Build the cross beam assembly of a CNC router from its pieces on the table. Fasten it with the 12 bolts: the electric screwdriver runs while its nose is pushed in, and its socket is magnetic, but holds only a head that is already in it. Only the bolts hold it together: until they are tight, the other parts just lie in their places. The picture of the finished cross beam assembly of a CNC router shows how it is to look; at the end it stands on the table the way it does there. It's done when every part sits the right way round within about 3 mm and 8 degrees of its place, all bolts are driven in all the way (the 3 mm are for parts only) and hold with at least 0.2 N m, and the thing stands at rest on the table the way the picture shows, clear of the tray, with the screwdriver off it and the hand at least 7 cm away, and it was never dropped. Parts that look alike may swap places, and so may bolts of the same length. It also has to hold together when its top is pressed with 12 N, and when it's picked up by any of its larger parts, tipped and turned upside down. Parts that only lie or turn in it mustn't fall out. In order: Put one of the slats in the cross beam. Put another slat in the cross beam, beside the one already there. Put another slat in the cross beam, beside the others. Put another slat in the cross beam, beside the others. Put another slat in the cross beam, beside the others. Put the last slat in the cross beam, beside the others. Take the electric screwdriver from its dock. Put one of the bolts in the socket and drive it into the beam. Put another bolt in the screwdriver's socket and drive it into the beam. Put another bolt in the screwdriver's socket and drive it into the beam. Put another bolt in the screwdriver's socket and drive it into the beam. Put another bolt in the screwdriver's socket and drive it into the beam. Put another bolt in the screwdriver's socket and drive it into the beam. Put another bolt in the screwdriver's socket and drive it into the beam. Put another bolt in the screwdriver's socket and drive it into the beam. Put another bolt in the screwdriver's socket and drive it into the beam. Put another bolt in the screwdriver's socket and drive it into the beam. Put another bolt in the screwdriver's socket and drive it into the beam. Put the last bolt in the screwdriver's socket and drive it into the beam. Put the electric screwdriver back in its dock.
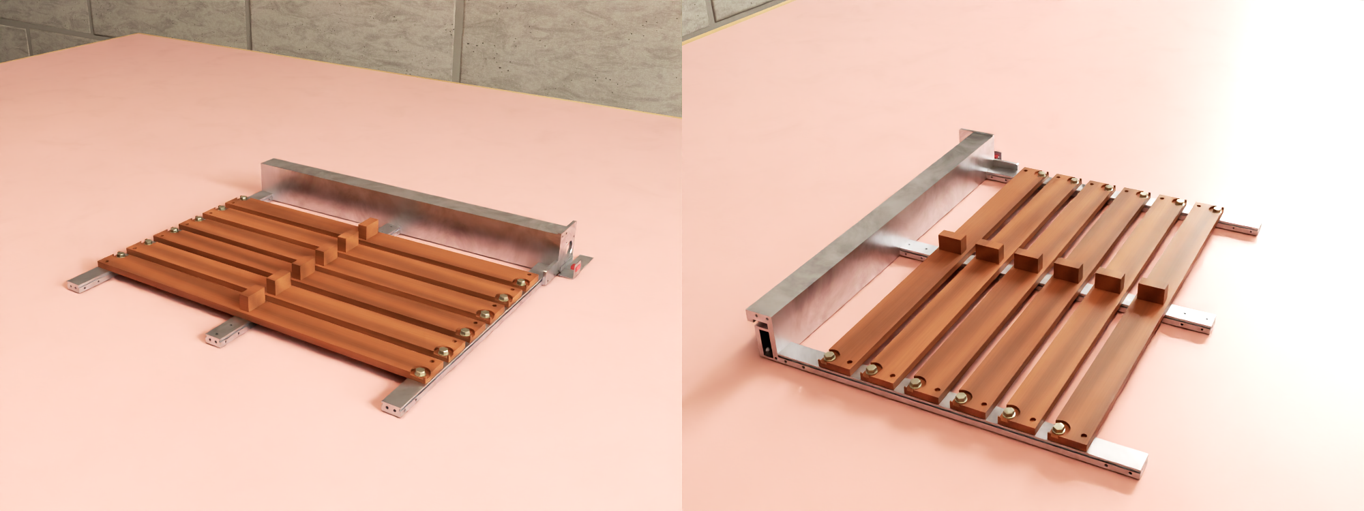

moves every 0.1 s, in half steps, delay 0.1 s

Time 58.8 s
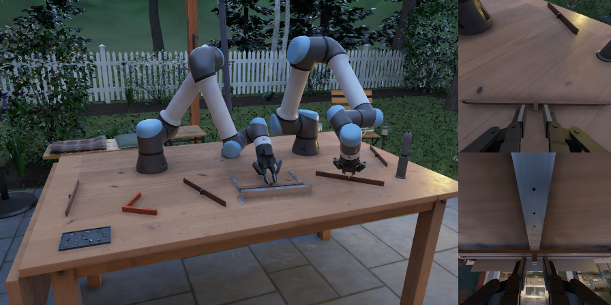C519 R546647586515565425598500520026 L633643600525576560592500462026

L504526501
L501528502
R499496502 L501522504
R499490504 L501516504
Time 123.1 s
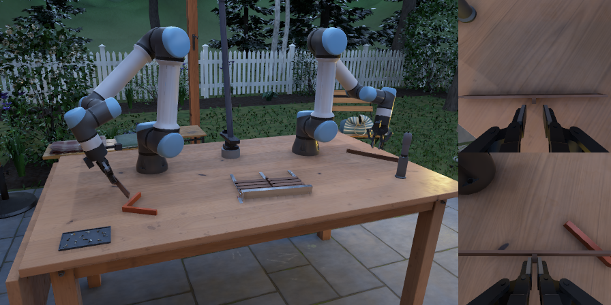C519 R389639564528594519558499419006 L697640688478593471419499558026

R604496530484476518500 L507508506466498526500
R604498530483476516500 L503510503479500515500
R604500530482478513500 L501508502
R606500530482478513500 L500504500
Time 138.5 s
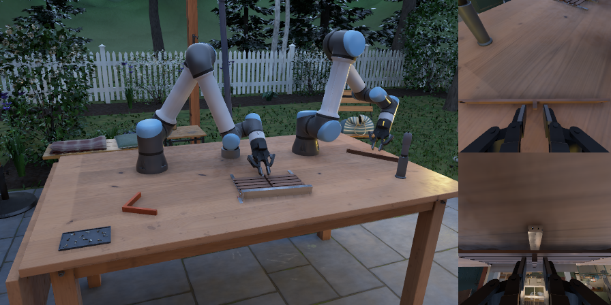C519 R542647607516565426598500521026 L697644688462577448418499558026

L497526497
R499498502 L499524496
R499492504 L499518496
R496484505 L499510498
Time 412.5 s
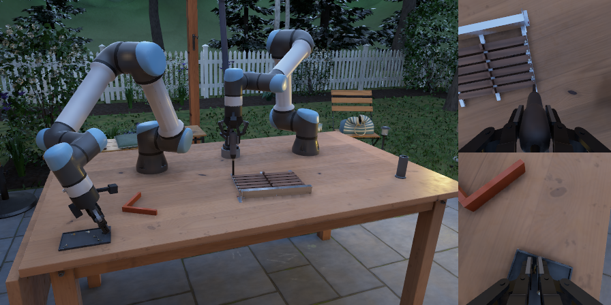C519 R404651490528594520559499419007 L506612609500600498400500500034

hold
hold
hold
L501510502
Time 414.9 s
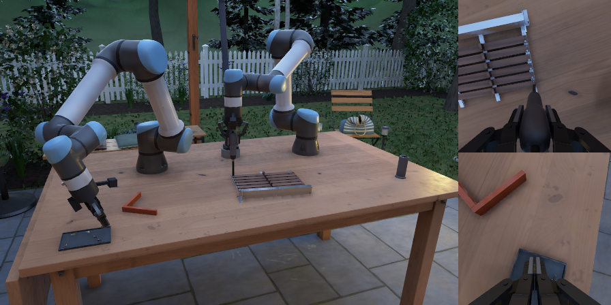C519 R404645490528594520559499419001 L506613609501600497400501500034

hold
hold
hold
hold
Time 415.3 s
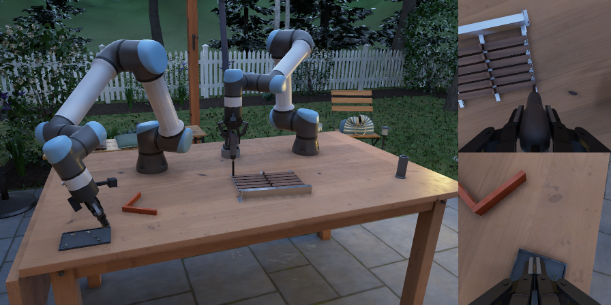C519 R404645490528594520559499419001 L506613609501600497400501500034

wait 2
L500508500
R500498500 L500502500
L501496502
R503496503499502502500 L506498502501500504500
R509492505497508503500 L512502501500500508500
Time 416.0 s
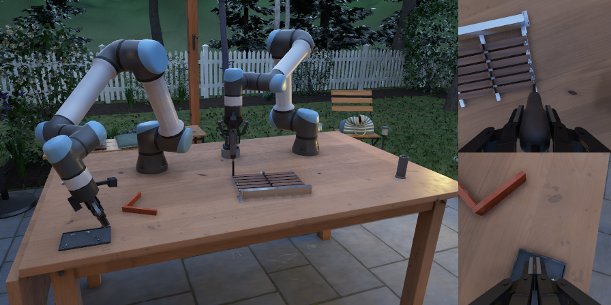C519 R404645491528594520559499419001 L506612609500600497400500500034

R526490512493518510500 L518502501501500513500
R542490520491532516500 L523502500501500517500
R562492532488548526500 L527504499501500519500
R578496541486560534500 L529504502500500521500
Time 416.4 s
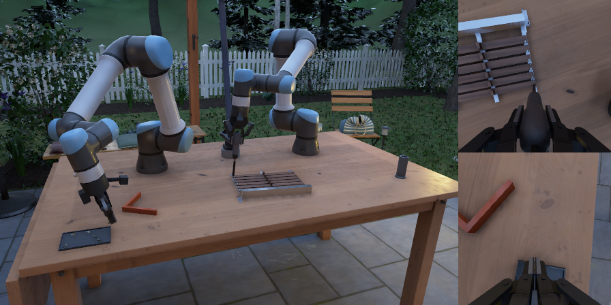C519 R411643494522597511543500410001 L510612609489599497401489500034

R587500546490568541500 L530506503500500521500
R588502548494572542500 L530508503502500521500
R586500548500572544500 L527508501503500520500
R589498546508574544500 L522508502501502517500
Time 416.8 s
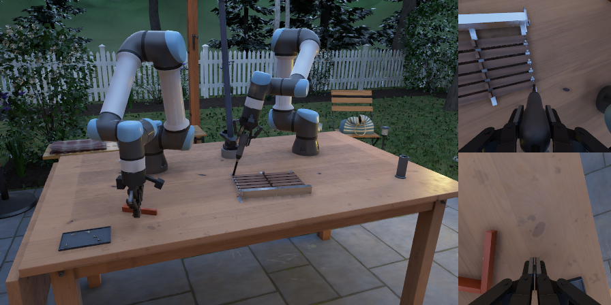C519 R429643504495600501492500400001 L517613609473596497404473500034

R587502544515574542500 L515504500501502513500
R583504543520574539500 L510500501502500509500
R580504546526574534500 L504496501
R580502548530574532500 L500492500
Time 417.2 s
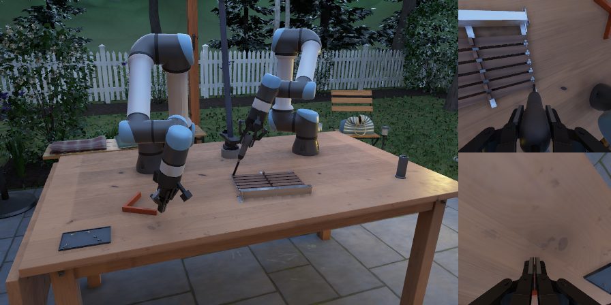C519 R448644514471593521441500420001 L520614609465594497406465500034

R577502549536574527500
R577504551541576522500
R574506553544576515500 L500496500
R572504554545574509500
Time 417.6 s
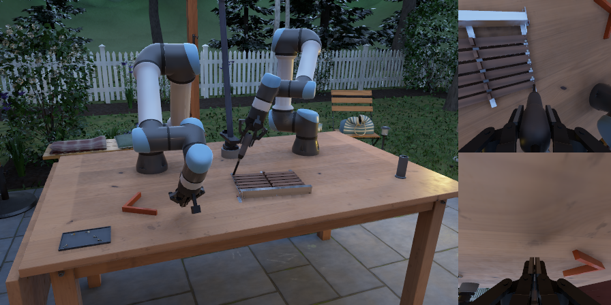C519 R465644525476577559407499462001 L520614609466594497406466500034

R567502550543570504500
R560500544537562500500
R547500532528546498500
R532500520518532495500
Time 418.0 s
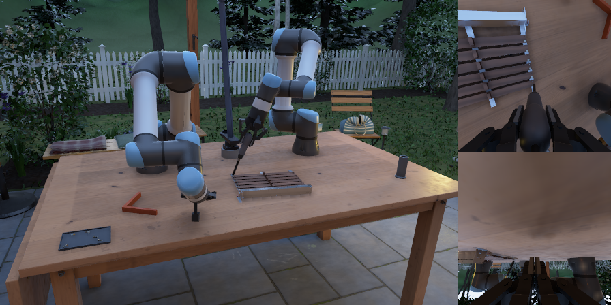C519 R478644535506557582400499508001 L520613609465594497406465500034

R516500509509518496500
R506500502505508497500
R502500499
R501500498
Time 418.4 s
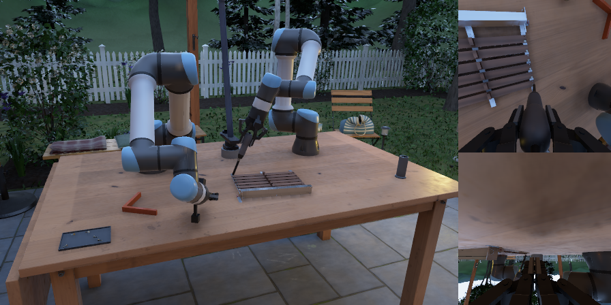C519 R481645537516552584402500518001 L520613609465594497406465500034

hold
hold
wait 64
L498492499
L497486497
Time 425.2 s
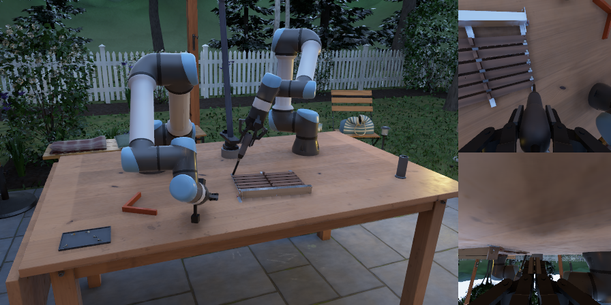C519 R481644537516551584402500518001 L520613609465594497406465500034

L493480490501500498500
L489474480
L480470461502500494500
L470470444500500492500
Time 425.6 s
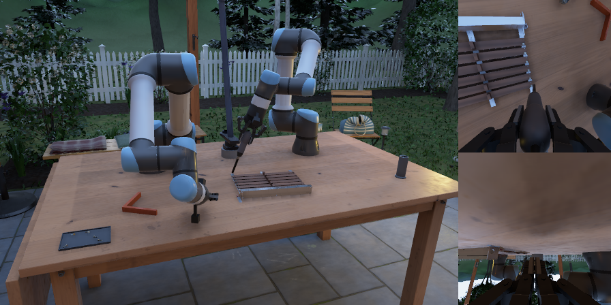C519 R482644537516551584402500518001 L519609607466594498406466500034

L460476428499500489500
L455478416499498489500
L452480413499498489500
L453480411499500489500
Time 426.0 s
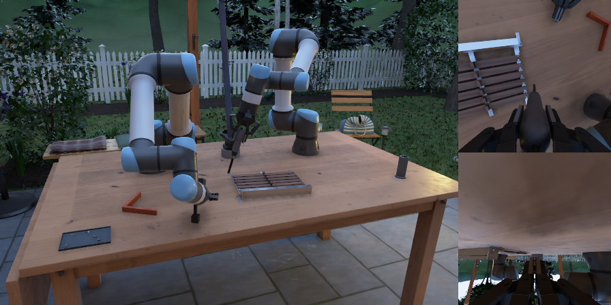C519 R482644537516551584402500518001 L511604592474596498404474499034

L450480413499500487500
L450482413499498487500
L450484415499498487500
L451482411498500487500
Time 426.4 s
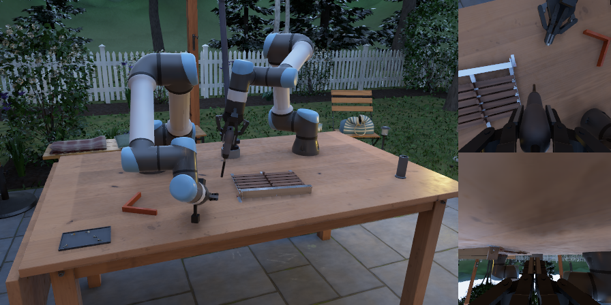C519 R482644537516551584402500518001 L500600573483599498401483498034

L450482413497500489500
L452484413499498489500
L457490419499498489500
L463496427499500489500
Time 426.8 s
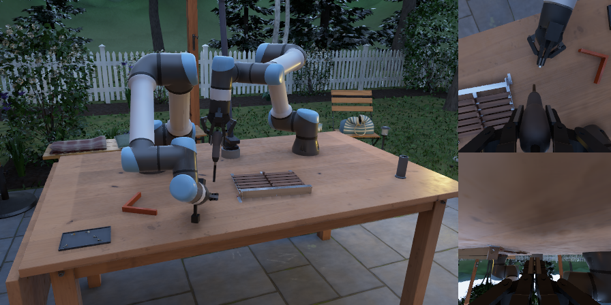C519 R482644537516551584402500518001 L489596554493600498400493498034

L470504446498500493500
L480514461499500496500
L488514478499500498500
L495512490
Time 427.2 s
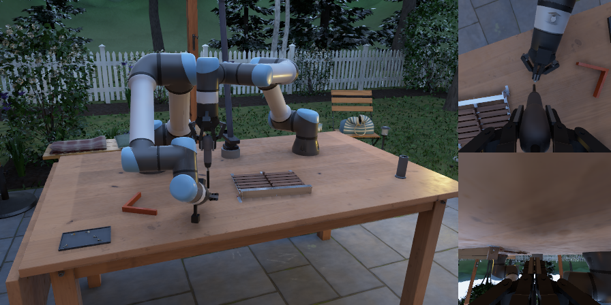C519 R482644537516551584402500518001 L483598541499600498400499498034

L499506496
L501504498
hold
hold
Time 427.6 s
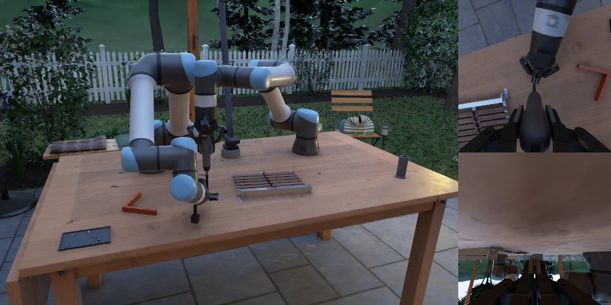C519 R481644537516551584402500518001 L482600540500600497400500498034

hold
L500498500501500498500
hold
hold
hold
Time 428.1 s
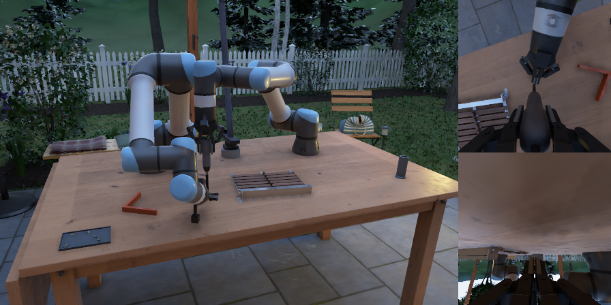C519 R482644537516551584402500518001 L482600540501600498400501498034

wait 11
L500500500
L498504499
L500504500
hold
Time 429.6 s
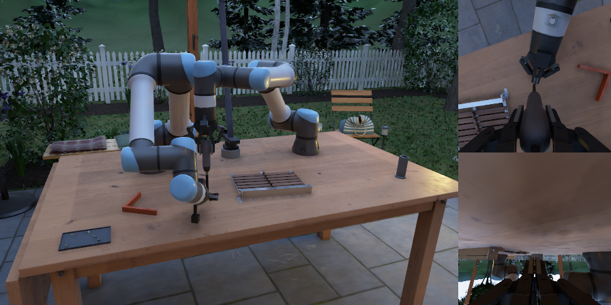C519 R482644537516551584402500518001 L482600540501600498400501498034

L502500501
hold
L500502500
L500500500
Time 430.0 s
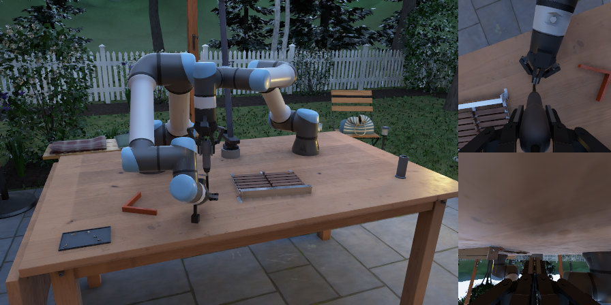C519 R482644537516551584402500518001 L482601540501600498400501498034

L500502500
hold
L500502500
L500498500
hold
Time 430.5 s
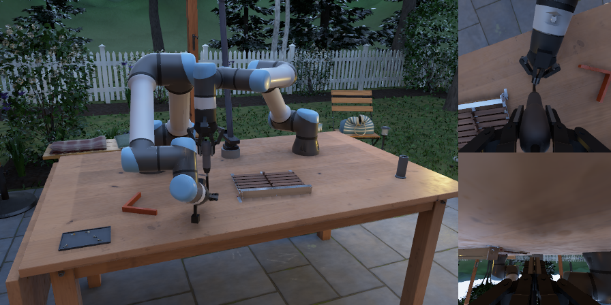C519 R482645537516551584402500518001 L482601540501600498400501498034

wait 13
L499500502
L495500503
L496500501
L499500496
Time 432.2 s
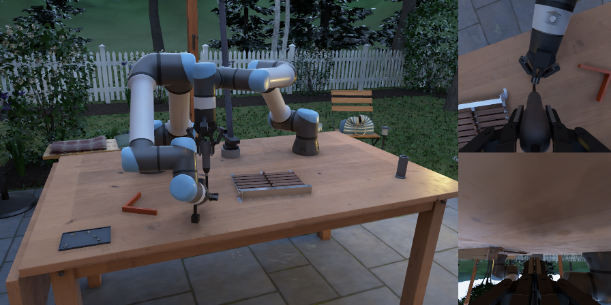C519 R482645537516551584402500518001 L481601540501600497400501498034

hold
L504498499
L503498503
L501498504
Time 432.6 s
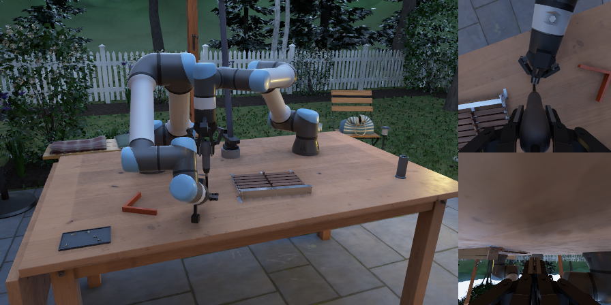C519 R482644537516551584402500519001 L482602540500600498400500498034

hold
L496498501
L496500499
L499500498
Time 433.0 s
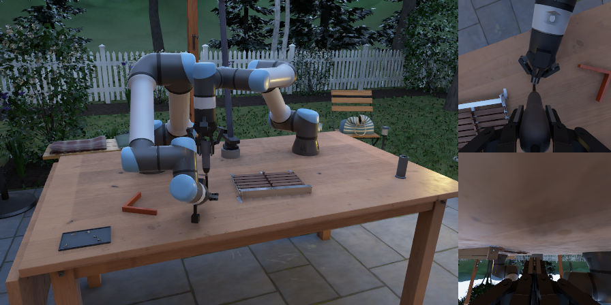C519 R482644537516551584402500518001 L481601540501600497400501498034

L501498498502486501500
L502498499500468500500
L502500501500484500500
L499500502500520500500
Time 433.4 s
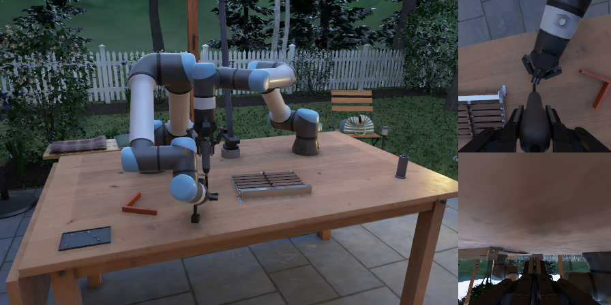C519 R482644537516551584402500518001 L482602540501600498401501484034

L499500502500540500500
L500500500500544500500
L500500500500522500500
L500498500500490500500
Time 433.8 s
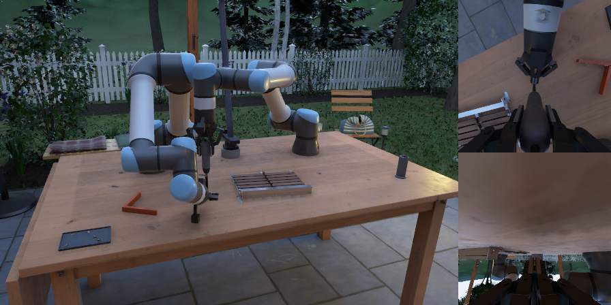C519 R482644537516551584402500518001 L482602540500600498401500511034

L500498500500476500500
L500498500500476500500
L500498500500486500500
L500498500500500500500
